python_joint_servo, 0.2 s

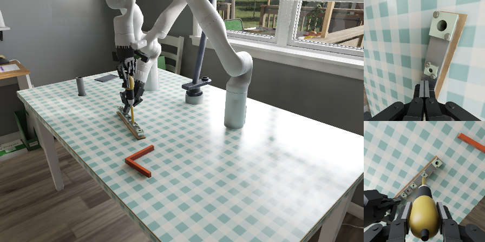R joints 30 41 -34 68 22 77 60, 440 76 992, 0 1 -100, 85 53 1, 36. L joints 84 44 29 113 28 15 -1, 396 -48 815, 50 0 -87, -87 0 -50, 0. Camera 980 1032 1339, -59 -68 -44, -76 65 -1
right.servo_j([0.519, 0.711, -0.592, 1.186, 0.381, 1.342, 1.053])
right.gripper.move(0.036)
left.servo_j([1.466, 0.763, 0.510, 1.970, 0.483, 0.266, -0.011])
left.gripper.move(0.000)

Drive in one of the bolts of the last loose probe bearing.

right.servo_j([0.520, 0.714, -0.591, 1.195, 0.382, 1.328, 1.050])
right.gripper.move(0.026)
left.servo_j([1.464, 0.789, 0.512, 1.970, 0.482, 0.242, -0.017])
